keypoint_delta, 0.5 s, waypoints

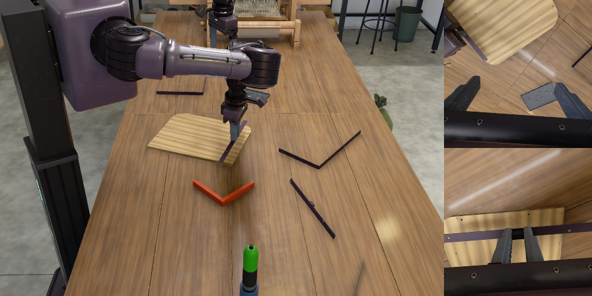R 44 830 1277, 0 100 0, -34 0 -94, 17. L 3 611 1462, -1 100 0, -51 0 86, 110. Base. Camera 1655, 0 57 82, 100 0 0

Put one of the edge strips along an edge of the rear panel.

R501501499495501485506500516 L501501500499499500499500500
